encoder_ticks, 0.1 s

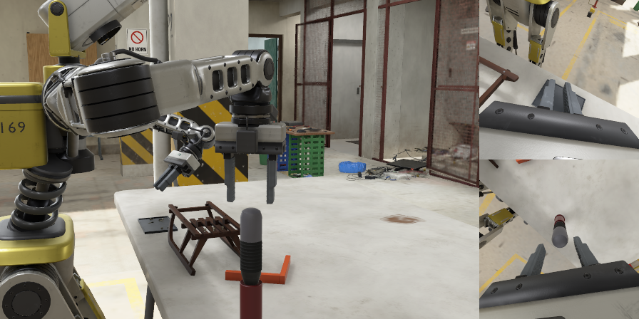R joints 133 86 -122 128 -81 97 -19, 312 -345 249, 0 0 -100, 87 -50 0, 56. L joints 72 66 -94 91 -64 108 -138, 280 339 128, -73 -24 -64, -30 95 -1, 17. Torso joints 410. Base. Camera 22 -1134 447, 32 93 -16, 95 -32 0
3557,3028,658,3499,1121,3149,1832,56,2870,2803,982,3078,1322,3277,483,17,410,0,0,2048

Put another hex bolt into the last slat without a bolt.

3557,3028,658,3498,1121,3149,1832,56,2834,2753,956,2974,1273,3334,359,17,410,0,0,2048
